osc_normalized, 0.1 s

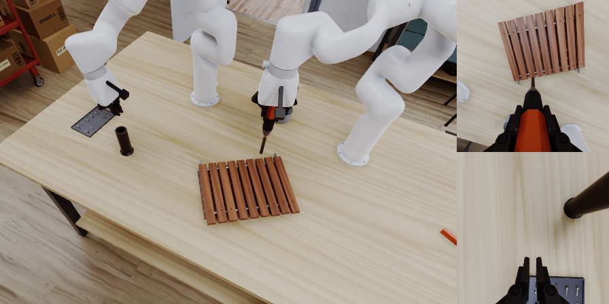R 368 -543 90, -4 26 -97, 100 -4 -5, 9. L 300 18 281, 0 0 -100, 40 -92 0, 31. Camera 958 134 887, -59 -21 -78, -42 90 8

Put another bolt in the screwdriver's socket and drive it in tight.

[0.087, -0.108, 0.002, -0.128, 0.013, 0.004, 0.78, -0.002, 0.005, -0.033, 0.000, 0.000, 0.000, 1.00]
